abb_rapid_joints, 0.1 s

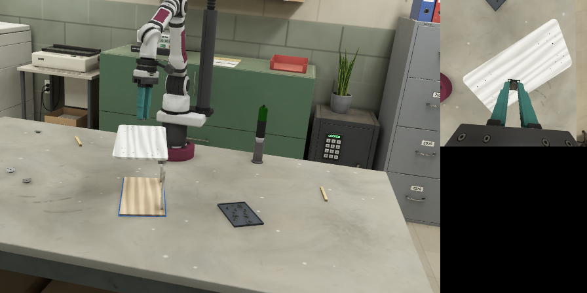R joints 1 9 104 -18 69 89, 382 -3 260, 15 0 -99, 94 -32 14, 17. Camera 1778 473 669, -94 -15 -32, -19 98 9
MoveAbsJ [0.8,9.0,103.8,-18.2,68.6,88.9], vmax, fine, tool0;
g_MoveTo 17.4;

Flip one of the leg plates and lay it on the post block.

MoveAbsJ [6.0,7.6,107.7,-20.2,72.5,90.1], vmax, fine, tool0;
g_MoveTo 9.8;
